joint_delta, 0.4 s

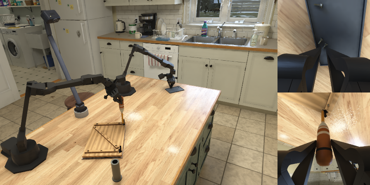R joints 56 21 69 0 59 1, 377 1 205, 28 42 -86, -82 57 0, 31. L joints -29 22 99 -8 59 -166, 419 694 23, -7 10 -99, 63 -77 -12, 11. Camera 1051 -849 784, -48 76 -44, 86 51 -5

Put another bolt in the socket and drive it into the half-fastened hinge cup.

R502497511499492502496 L500509500499495506500
